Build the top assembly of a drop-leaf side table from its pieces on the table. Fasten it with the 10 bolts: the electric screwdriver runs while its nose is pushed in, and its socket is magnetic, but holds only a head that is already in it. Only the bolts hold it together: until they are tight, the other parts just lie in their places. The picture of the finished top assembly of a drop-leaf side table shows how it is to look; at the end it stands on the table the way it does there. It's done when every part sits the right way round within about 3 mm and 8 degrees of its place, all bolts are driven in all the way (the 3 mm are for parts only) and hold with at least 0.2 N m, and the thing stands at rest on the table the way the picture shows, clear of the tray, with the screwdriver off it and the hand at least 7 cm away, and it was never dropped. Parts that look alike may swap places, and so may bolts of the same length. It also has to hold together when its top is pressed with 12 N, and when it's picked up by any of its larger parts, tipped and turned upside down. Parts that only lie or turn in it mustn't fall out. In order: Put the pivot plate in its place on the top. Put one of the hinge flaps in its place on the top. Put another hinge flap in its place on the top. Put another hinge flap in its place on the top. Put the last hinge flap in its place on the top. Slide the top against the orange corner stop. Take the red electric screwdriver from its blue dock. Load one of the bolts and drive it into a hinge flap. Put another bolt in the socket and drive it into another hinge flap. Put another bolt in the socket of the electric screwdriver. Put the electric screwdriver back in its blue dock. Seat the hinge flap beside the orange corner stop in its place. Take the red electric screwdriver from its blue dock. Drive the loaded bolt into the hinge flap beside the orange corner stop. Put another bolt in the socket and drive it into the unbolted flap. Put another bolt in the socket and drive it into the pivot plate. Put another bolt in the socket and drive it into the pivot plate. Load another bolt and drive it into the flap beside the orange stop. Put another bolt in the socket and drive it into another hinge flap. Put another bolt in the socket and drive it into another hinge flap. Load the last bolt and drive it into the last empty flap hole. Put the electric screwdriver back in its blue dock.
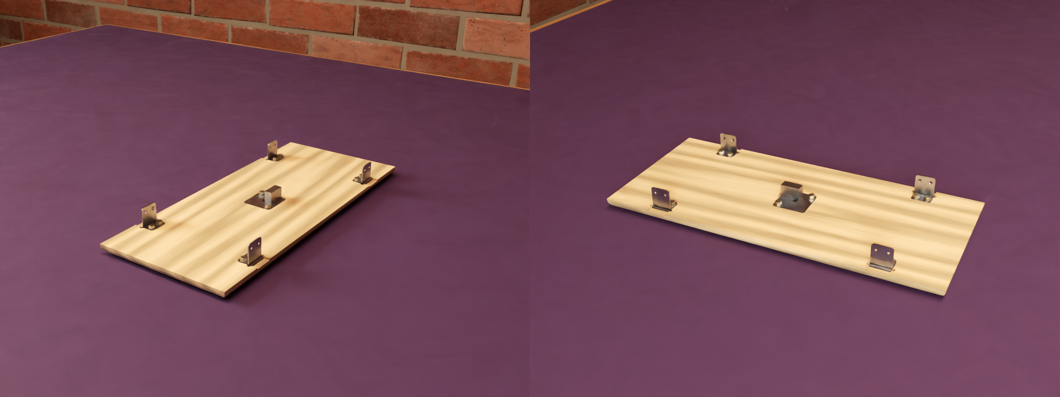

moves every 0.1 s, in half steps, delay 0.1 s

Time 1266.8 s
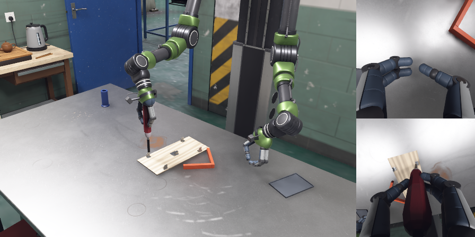C527 R472666554502600501445501583019t500482645i512518646m488517645e510598639 L576697530465593491452490587011t500515630i512486631m488486631e613605595

hold
hold
hold
hold
hold
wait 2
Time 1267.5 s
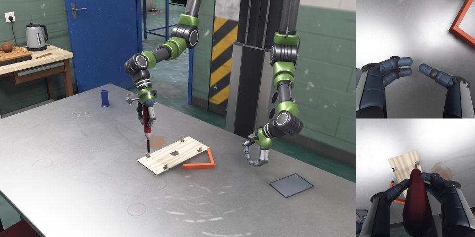C527 R472666554502600501445501583019t500482645i512518646m488517645e510598639 L576697530465593491452490587011t500515630i512486631m488486631e613605595

hold
hold
hold
hold
hold
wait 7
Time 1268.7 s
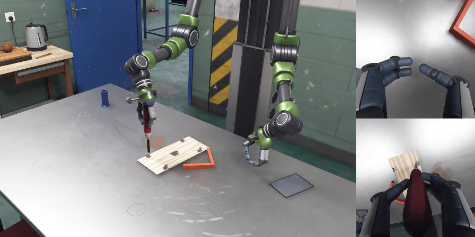C527 R472666554502600501445501583019t500482645i512518646m488517645e510598639 L576697530465593491452490587011t500515630i512486631m488486631e613605595

hold
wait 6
R499496502
R496498502
R494502500
R497510500
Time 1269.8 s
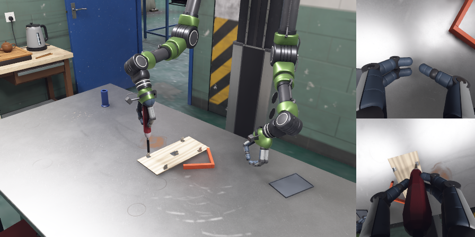C527 R472666554502600501445501583019t500482645i512518646m488517645e510598639 L576697530465593491452490587011t500515630i512486631m488486631e613605595

R499514502
R499514502
R500512503
hold
R502502501
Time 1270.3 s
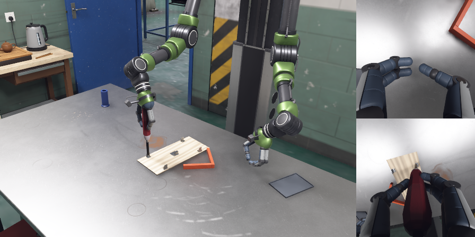C527 R471669554502600501445501583019t500482645i512518646m488517645e509597638 L576697530465593491452490587011t500515630i512486631m488486631e613605595

R503500503
hold
hold
hold
hold
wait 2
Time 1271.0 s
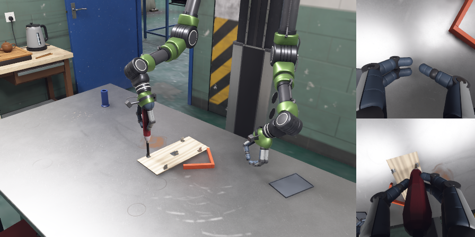C527 R471670554502600501445501583019t500482645i512518646m488517645e509597638 L576697530465593491452490587011t500515630i512486631m488486631e613605595

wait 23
R502498501
R502500501
R500500500
hold
R498498499
hold
hold
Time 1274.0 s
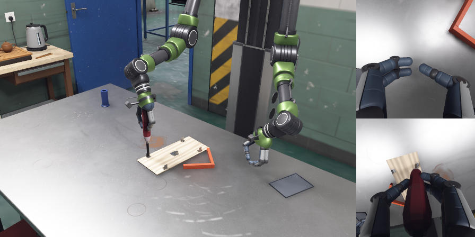C527 R471670553502600501445501583019t500482645i512518646m488517645e509597637 L576697530465593491452490587011t500515630i512486631m488486631e613605595

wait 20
R502498504
hold
R500500506
hold
R499500502
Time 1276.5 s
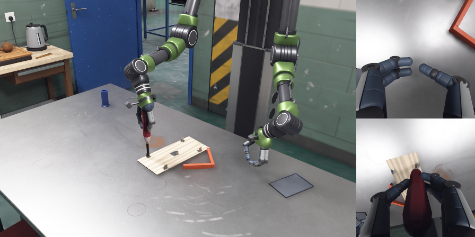C527 R471670553502600501445501583019t500482645i512518646m488517645e509597637 L576697530465593491452490587011t500515630i512486631m488486631e613605595

hold
R500498500
R503498500
R504498501
R505498504
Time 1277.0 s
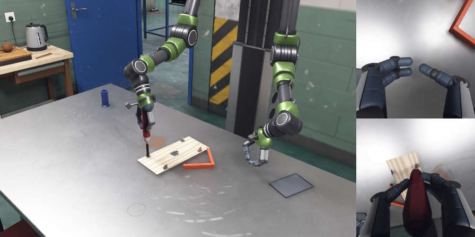C527 R471671553502600501445501583019t500482645i512518646m488517645e509597637 L576697530465593491452490587011t500515630i512486631m488486631e613605595

R502498507m500484493
hold
R497498503
hold
R497498500
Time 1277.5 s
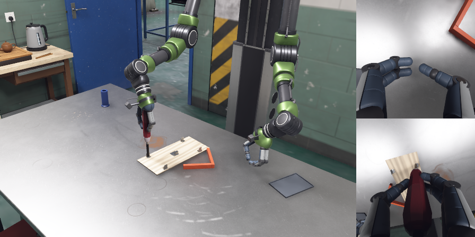C527 R471671554502600501445501583019t500482645i512518646m488517645e509597638 L576697530465593491452490587011t500515630i512486631m488486631e613605595

R498498499
R501498498
R504496498
R506496502
R506496505
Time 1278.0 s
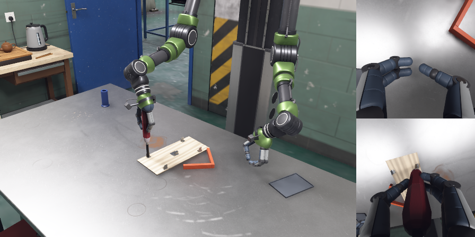C527 R471672553502600501445501583019t500482645i512518646m488517645e509597637 L576697530465593491452490587011t500515630i512486631m488486631e613605595

R503498505
R500498503
R499498502
hold
hold
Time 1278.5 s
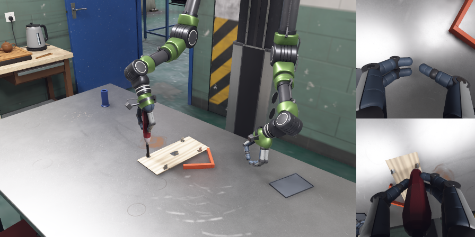C527 R471672554502600501445501583019t500482645i512518646m488517645e509597637 L576697530465593491452490587011t500515630i512486631m488486631e613605595

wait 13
Rm500484494
hold
hold
hold
hold
hold
hold
hold
hold
hold
hold
hold
R500498503
R500502503
R500504503
R502508501
R503510503
R503510503
R502510504
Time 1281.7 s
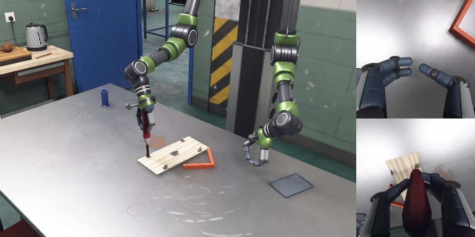C527 R471672553502600500445501583019t500482645i512518646m488517645e509597637 L576697530465593491452490587011t500515630i512486631m488486631e613605594

hold
R502508504
R502508504
R502510504
R502510504
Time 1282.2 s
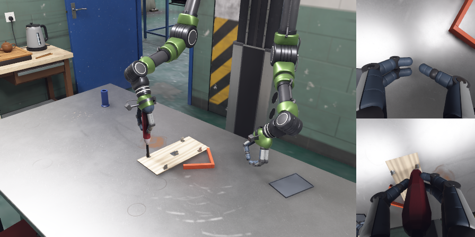C527 R471673553502600500445501583019t500482645i512518646m488517645e508597637 L576697530465593491452490587011t500515630i512486631m488486631e613605594

R502510504
hold
R502510504
hold
R503512505
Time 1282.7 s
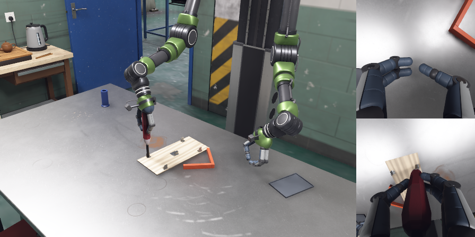C527 R471673553502600500445501583019t500482645i512518646m488517645e508596636 L576697530465593491452490587011t500515630i512486631m488486631e613605594

R503512505m500485494
R503514505t500519492
hold
R502514504
R500516506
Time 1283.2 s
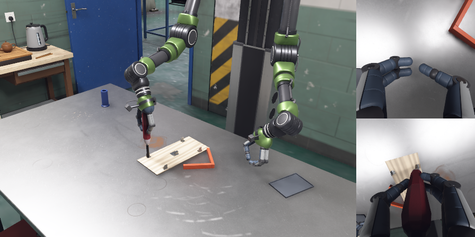C527 R471673553502600500445501583019t500482644i512518646m488517645e508596636 L576697530465593491452490587011t500515630i512486631m488486631e613605594

hold
hold
hold
hold
hold
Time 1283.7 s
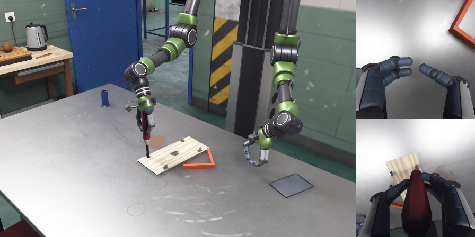C527 R471674553501600500445501583019t500482644i512518646m488517645e508596636 L576697530465593491452490587011t500515630i512486631m488486631e613605594

hold
hold
hold
hold
hold
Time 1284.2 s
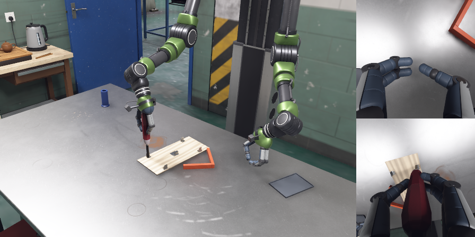C527 R471674553501600500445501583019t500482644i512518646m488518645e508596636 L576697530465593491452490587011t500515630i512486631m488486631e613605594

R503512505
hold
hold
hold
hold
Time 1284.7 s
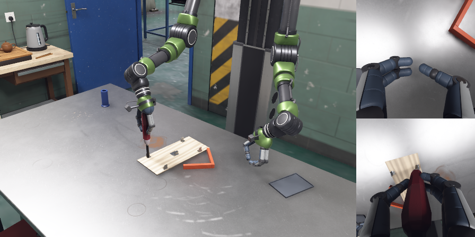C527 R471674553501600500445501583019t500482644i512518646m488517645e508596636 L576697530465593491452490587011t500515630i512486631m488486631e613605594

hold
hold
hold
Rm500485495
hold
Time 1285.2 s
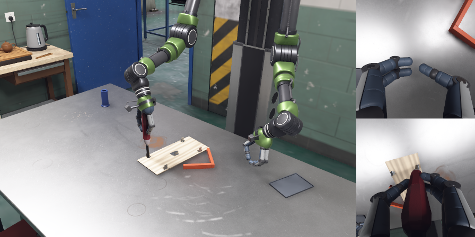C527 R471674553501600500445501583019t500482644i512518646m488517645e508596636 L576697530465593491452490587011t500515630i512486631m488486631e613605594

hold
hold
hold
hold
hold
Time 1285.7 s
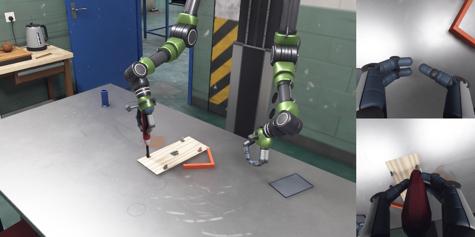C527 R471674553501600500445501583019t500482644i512518646m488517645e508596636 L576697530465593491452490587011t500515630i512486631m488486631e613605594

hold
hold
hold
hold
hold
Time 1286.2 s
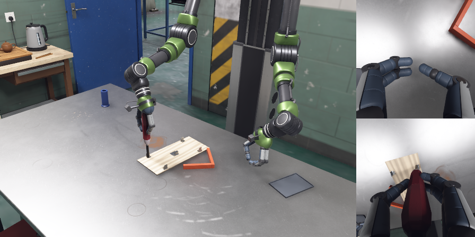C527 R471674553501600500445501583019t500482644i512518646m488517645e508596636 L576697530465593491452490587011t500515630i512486631m488486631e613605594

hold
hold
hold
hold
hold
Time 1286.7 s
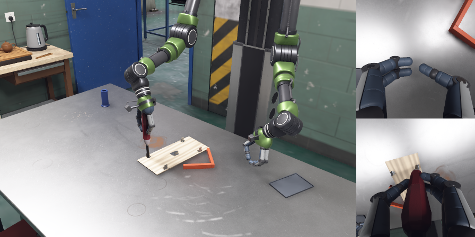C527 R471674553501600500445501583019t500482644i512518646m488517645e508596636 L576697530465593491452490587011t500515630i512486631m488486631e613605594

hold
hold
hold
Ri500483493
hold
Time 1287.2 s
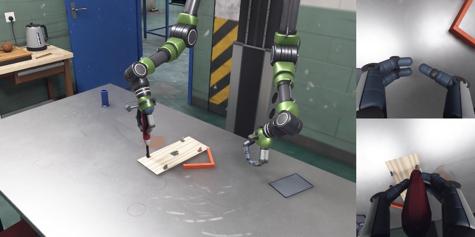C527 R471674553501600500445501583019t500482644i512518646m488517645e508596636 L576697530465593491452490587011t500515630i512486631m488486631e613605594

hold
hold
Ri500483494
hold
hold
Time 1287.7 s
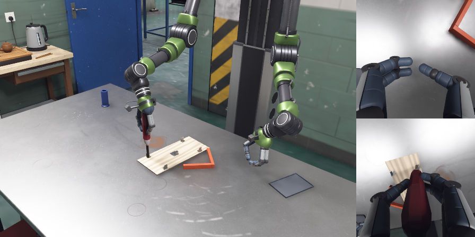C527 R471674553502600500445501583019t500482644i512518645m488517645e508596636 L576697530465593491452490587011t500515630i512486631m488486631e613605594

hold
hold
hold
hold
hold
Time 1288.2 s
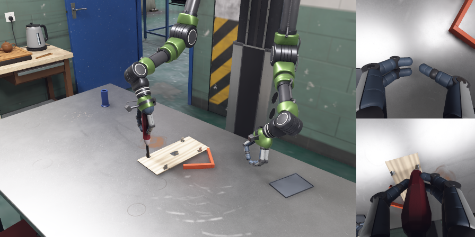C527 R471674553502600500445501583019t500482644i512518645m488517645e508596636 L576697530465593491452490587011t500515630i512486631m488486631e613605594

hold
hold
hold
hold
hold
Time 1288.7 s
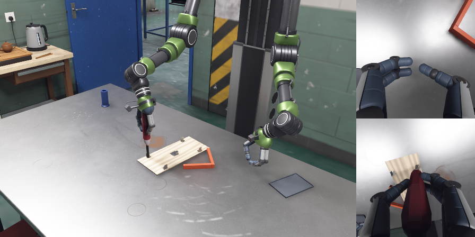C527 R471674553502600500445501583019t500482644i512518645m488517645e508596636 L576697530465593491452490587011t500515630i512486631m488486631e613605594

hold
hold
Rm500486496
hold
hold
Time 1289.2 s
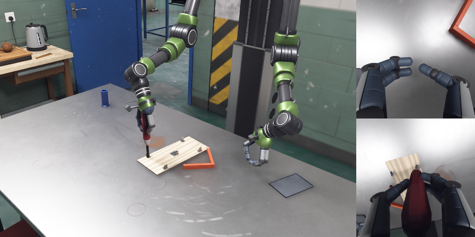C527 R471674553502600500445501583019t500482644i512518645m488517645e508596636 L576697530465593491452490587011t500515630i512486631m488486631e613605594

hold
hold
hold
hold
hold
